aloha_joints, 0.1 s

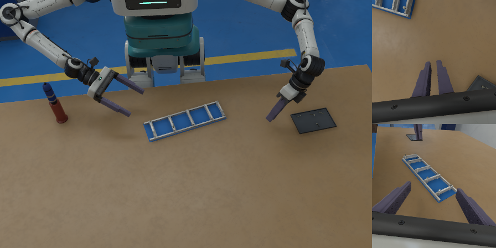R joints 64 73 -99 125 -43 10 -79, 391 -93 853, 33 85 -42, 93 -36 0, 109. L joints 39 70 -40 80 -80 83 -133, 455 425 813, 8 -42 -90, -70 62 -35, 14. Torso joints 314. Base. Camera 1350 150 1920, -62 -3 -78, 1 100 -5
[0.685, 1.228, -0.692, 1.398, -1.396, 1.446, -2.328, 0.11, 1.111, 1.278, -1.729, 2.179, -0.746, 0.179, -1.383, 0.85, 0.314, 0.000, 0.000, 0.000]

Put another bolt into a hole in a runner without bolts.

[0.713, 1.259, -0.706, 1.364, -1.502, 1.461, -2.477, 0.11, 1.113, 1.277, -1.731, 2.179, -0.747, 0.179, -1.381, 0.85, 0.314, 0.000, 0.000, 0.000]
